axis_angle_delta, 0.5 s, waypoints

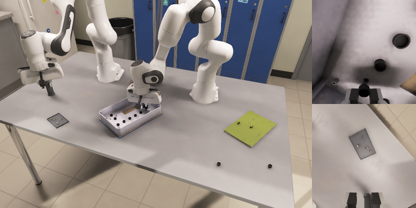R 570 -401 220, 0 1 -100, 68 -73 -1, 21. L 332 70 43, -3 13 -99, 5 -99 -14, 16. Camera 1345 541 880, -75 -30 -59, -37 93 -1

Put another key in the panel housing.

right position: 0.0 0.0 0.0; rotation: -0.84 0.52 -0.16 0.1
left position: 0.2 0.0 -0.4; rotation: -0.64 -0.76 -0.09 0.1; gripper: 0.0
